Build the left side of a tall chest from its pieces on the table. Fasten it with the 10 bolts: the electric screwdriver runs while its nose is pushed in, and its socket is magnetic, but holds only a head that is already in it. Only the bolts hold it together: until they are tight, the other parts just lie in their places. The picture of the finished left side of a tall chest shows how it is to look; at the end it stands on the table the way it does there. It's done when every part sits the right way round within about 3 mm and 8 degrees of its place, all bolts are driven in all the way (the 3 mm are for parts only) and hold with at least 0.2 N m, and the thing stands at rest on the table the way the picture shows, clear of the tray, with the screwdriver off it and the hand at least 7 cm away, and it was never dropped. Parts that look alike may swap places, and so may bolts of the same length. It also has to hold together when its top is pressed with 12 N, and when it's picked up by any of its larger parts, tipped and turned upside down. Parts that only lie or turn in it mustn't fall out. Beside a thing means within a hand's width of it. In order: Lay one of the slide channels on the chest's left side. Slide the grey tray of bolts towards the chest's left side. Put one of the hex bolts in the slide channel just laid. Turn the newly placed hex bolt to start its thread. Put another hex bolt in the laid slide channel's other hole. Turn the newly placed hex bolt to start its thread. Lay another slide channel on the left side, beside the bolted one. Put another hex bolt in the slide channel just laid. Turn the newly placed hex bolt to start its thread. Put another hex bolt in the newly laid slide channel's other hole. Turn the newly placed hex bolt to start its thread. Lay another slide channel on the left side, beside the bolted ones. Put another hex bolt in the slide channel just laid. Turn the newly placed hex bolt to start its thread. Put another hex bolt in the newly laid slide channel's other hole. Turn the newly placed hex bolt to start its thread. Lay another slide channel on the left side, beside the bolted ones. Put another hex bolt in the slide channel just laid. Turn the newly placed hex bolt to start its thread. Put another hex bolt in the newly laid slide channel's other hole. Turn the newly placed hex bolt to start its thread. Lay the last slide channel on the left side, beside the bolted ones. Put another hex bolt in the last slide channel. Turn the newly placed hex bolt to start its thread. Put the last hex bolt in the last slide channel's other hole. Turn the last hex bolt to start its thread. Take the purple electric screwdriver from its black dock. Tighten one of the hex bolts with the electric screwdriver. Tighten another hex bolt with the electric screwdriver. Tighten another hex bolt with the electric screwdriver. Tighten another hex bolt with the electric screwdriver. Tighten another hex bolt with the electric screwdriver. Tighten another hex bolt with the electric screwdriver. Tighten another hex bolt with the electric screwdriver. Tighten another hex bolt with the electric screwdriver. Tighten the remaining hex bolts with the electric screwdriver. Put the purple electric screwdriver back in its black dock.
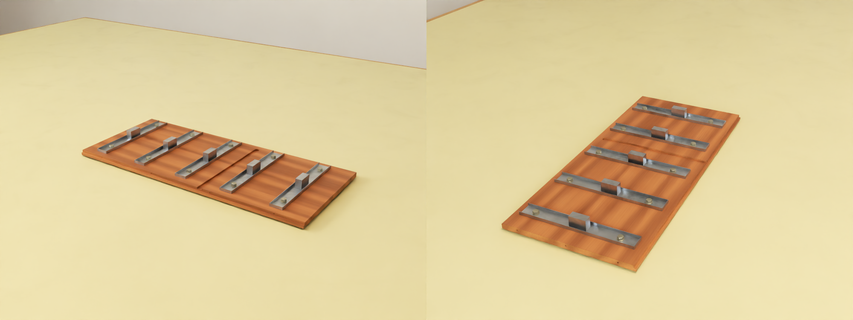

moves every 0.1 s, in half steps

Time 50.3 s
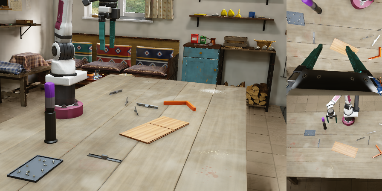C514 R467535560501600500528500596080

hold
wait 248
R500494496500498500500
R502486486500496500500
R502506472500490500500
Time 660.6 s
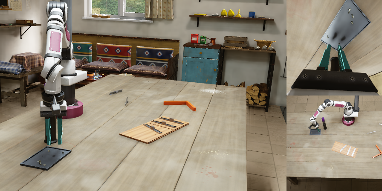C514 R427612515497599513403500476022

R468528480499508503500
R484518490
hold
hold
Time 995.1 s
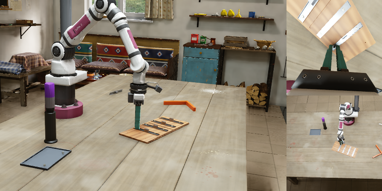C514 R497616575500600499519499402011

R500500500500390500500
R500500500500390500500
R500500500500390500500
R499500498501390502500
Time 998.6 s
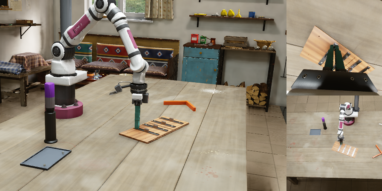C514 R497616574501600500510500599004

R500504500500600500500
R500504500500600500500
R500504500500600500500
R500504500499600498500
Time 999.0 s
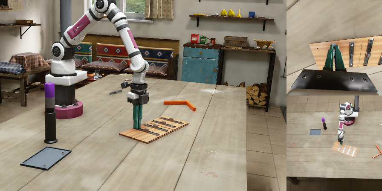C514 R497616574500600499582500558004

R500504500499600498500
R499504498500600500500
R499504498500602500500
R500504500500602500500
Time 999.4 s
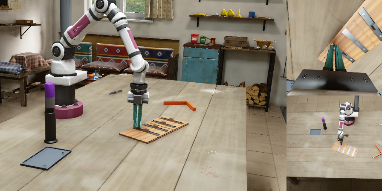C514 R497616574500600499599500485004

R500504500500600500500
R500504500499600498500
R500504500499600498500
R500504500500600500500
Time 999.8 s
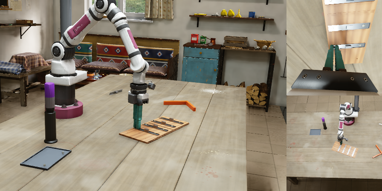C514 R496616575500600499562499421004

R500504500500600500500
R500504500500600500500
R500504500500600500500
R500504500500600500500
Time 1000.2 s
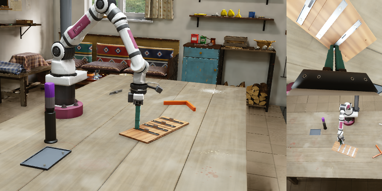C514 R497616575499600500491500400004

R500504500500600500500
R500504500500572500500
hold
R500504500500506500500
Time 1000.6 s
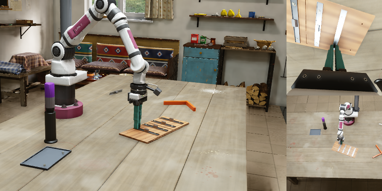C514 R497616575499600500452500413004

hold
hold
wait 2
R500500500
R500498500
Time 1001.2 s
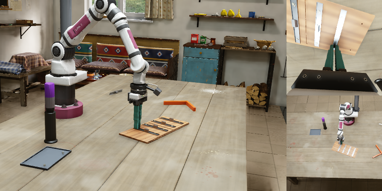C514 R497616575499600500451500413004

hold
hold
hold
hold
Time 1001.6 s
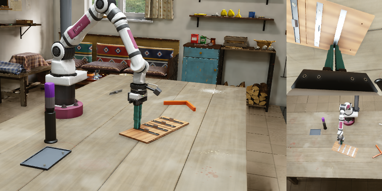C514 R497616575499600500451500413004

hold
hold
hold
hold
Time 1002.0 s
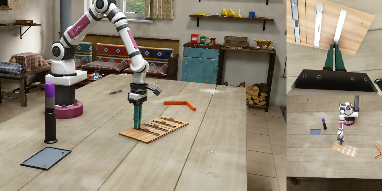C514 R497616575499600500451500413004

hold
hold
hold
hold
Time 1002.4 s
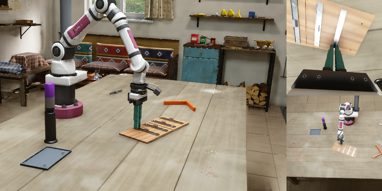C514 R497616575499600500451500413004

hold
hold
hold
hold
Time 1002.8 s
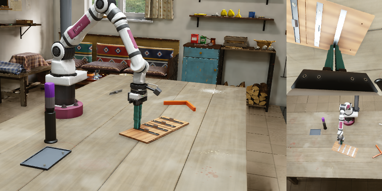C514 R497616575499600500451500413004

hold
hold
hold
hold
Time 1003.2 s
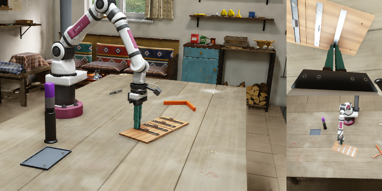C514 R497616575499600500451500413004

hold
hold
hold
hold
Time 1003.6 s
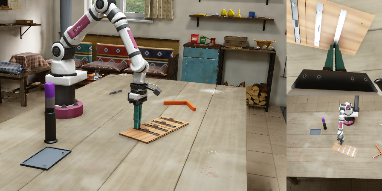C514 R497616575499600500451500413004

hold
hold
hold
hold
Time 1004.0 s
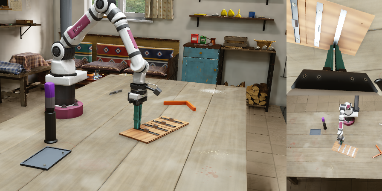C514 R497616575499600500451500413004

hold
hold
hold
hold
